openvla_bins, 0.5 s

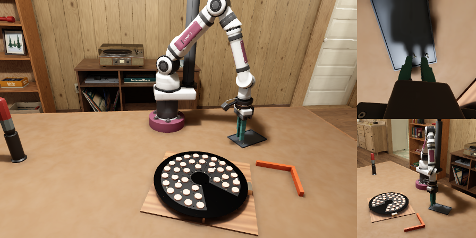R 262 71 954, 5 88 47, 22 45 -87, 15. Camera 520, 4 -89 -46

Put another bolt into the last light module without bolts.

125 130 127 134 58 87 33
